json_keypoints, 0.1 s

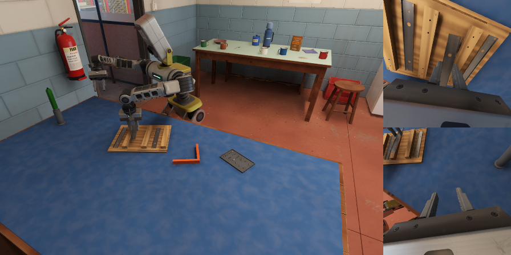R 427 -221 157, 33 56 -76, 86 -50 0, 45. L 445 240 75, -9 -10 -99, 79 -61 -1, 24. Base. Camera 873 1196 734, -56 -62 -55, -74 67 -1
{"right": {"points": [388.2, -288.4, 248.1, 399.4, -204.5, 157.1, 455.2, -236.9, 157.0]}, "left": {"points": [455.5, 252.6, 194.3, 462.1, 226.7, 75.3, 427.0, 253.8, 75.7]}, "base": [0.0, 0.0, 0.000]}

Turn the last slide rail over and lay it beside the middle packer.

{"right": {"points": [388.2, -288.4, 248.3, 399.4, -204.4, 157.4, 455.2, -236.8, 157.2]}, "left": {"points": [449.0, 261.7, 190.5, 455.5, 254.2, 70.5, 440.8, 268.0, 70.5]}, "base": [-0.2, 0.0, 0.000]}
